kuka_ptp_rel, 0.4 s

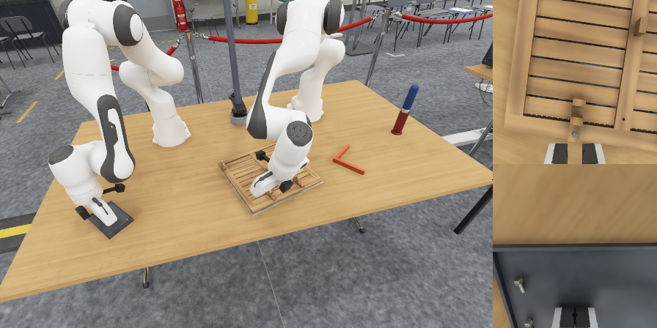R joints -10 31 -15 134 26 18 5, 499 -602 776, 0 -1 -100, 78 62 0, 2. L joints 37 41 -6 95 23 58 40, 585 -5 843, -30 -13 -95, -39 92 0, 12. Camera 1155 -205 1467, -74 14 -65, 23 97 -5

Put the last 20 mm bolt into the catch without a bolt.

R: PTP_REL {A1 0.68, A2 -0.88, A3 -0.42, A4 0.64, A5 -0.28, A6 0.25, A7 0.51}
R: GRIP(0.2)
L: PTP_REL {A1 -0.54, A2 -0.42, A3 0.50, A4 0.26, A5 1.53, A6 0.43, A7 0.87}
